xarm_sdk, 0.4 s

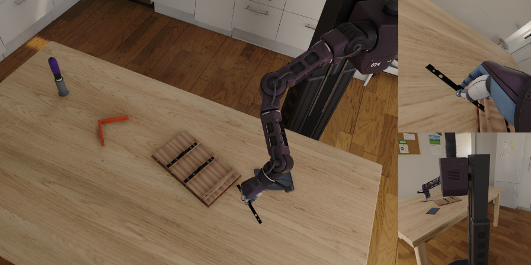R 355 -606 72, 0 0 -100, 8 -100 0, 0, tips 13 31 105, 13 48 106, 5 37 59, -8 34 52, -18 34 47. Base. Camera 817 -1040 1208, -56 26 -79, 35 94 6
arm.set_servo_cartesian([355.3, -606.0, 71.8, 180.0, -0.2, 4.7])
arm.set_gripper_position(0)
arm.move_thumb(13.0, 31.4, 105.3)
arm.move_index(13.5, 48.1, 106.0)
arm.move_middle(5.3, 36.6, 59.0)
arm.move_ring(-8.0, 34.1, 52.1)
arm.move_little(-18.2, 33.5, 47.0)
base.move(0.0, 0.0, 0.0)

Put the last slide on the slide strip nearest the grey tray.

arm.set_servo_cartesian([354.8, -606.4, 71.9, 180.0, -0.2, 4.7])
arm.move_thumb(13.7, 37.5, 103.2)
arm.move_index(14.2, 42.7, 104.7)
arm.move_middle(5.3, 36.6, 58.9)
arm.move_ring(-8.1, 34.2, 52.4)
arm.move_little(-17.8, 33.6, 47.7)
base.move(-37.9, -85.9, 3.3)
